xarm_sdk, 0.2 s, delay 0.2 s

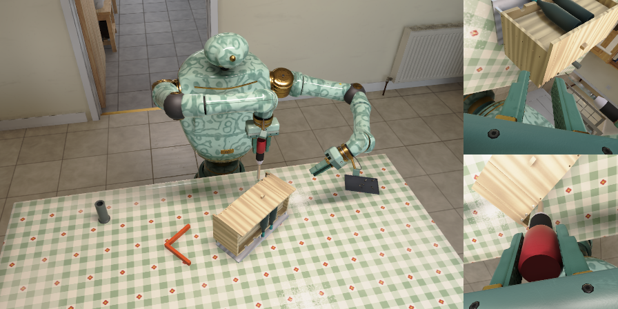R 421 75 354, 1 0 -100, 1 -100 0, 36. L 448 290 227, 1 -81 -59, 33 -56 76, 27. Base. Camera 1487 -243 1318, -73 14 -67, 18 98 1
right.set_servo_cartesian([420.7, 74.5, 354.4, -180.0, -0.3, 0.5])
right.set_gripper_position(275)
left.set_servo_cartesian([448.1, 290.1, 227.2, 127.8, 15.4, 12.1])
left.set_gripper_position(207)
base.move(0.0, 0.0, 0.0)

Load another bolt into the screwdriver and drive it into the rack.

right.set_servo_cartesian([420.5, 74.4, 355.4, -180.0, -0.3, 0.5])
right.set_gripper_position(0)
left.set_servo_cartesian([436.1, 367.8, 196.0, 152.8, 34.1, 48.3])
left.set_gripper_position(238)
base.move(0.0, 0.2, 0.0)
